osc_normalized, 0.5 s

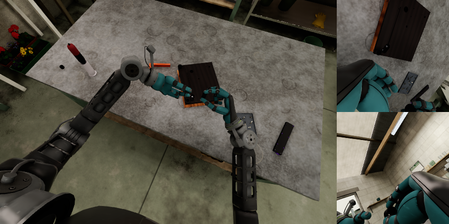R 496 -10 257, 0 100 0, 84 0 54, 14, tips 16 34 126, 24 63 126, 6 63 125, -10 43 56. L 492 62 257, 0 -100 0, -29 0 96, 38, tips 15 -20 125, 24 -73 125, 6 -74 125, -10 -40 66. Base. Camera 211 22 736, 33 14 -93, 40 -92 0

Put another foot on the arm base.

[0.123, -0.074, -0.111, -0.326, 0.044, 0.184, 0.99, 0.000, 0.000, 0.000, 0.000, 0.000, 0.000, 0.000, 0.000, 0.000, 0.000, 0.000, 0.000, 0.026, 0.389, 0.032, 0.071, -0.111, -0.063, 0.20, 0.000, 0.000, 0.000, 0.000, 0.000, 0.000, 0.000, 0.000, 0.000, 0.000, 0.000, 0.000, 0.000, 0.000, 0.000]
